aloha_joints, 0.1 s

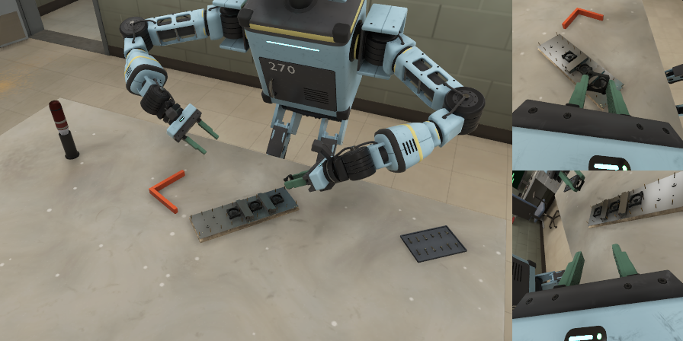R joints 106 64 -99 112 -43 41 -43, 445 -157 141, 0 84 -54, 85 -28 -44, 50. L joints 104 55 -96 102 -48 42 -82, 488 134 123, 0 -82 -57, -98 11 -15, 32. Torso joints 404. Base. Camera 1364 418 921, -70 -32 -64, -41 91 0
[1.813, 0.963, -1.672, 1.787, -0.834, 0.731, -1.427, 0.29, 1.854, 1.117, -1.723, 1.947, -0.757, 0.714, -0.758, 0.46, 0.404, 0.000, 0.000, 0.000]

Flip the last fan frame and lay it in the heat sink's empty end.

[1.646, 0.915, -1.536, 1.798, -0.624, 0.639, -1.661, 0.00, 1.738, 1.061, -1.647, 1.898, -0.515, 0.672, -0.739, 0.46, 0.402, 0.000, 0.000, 0.000]
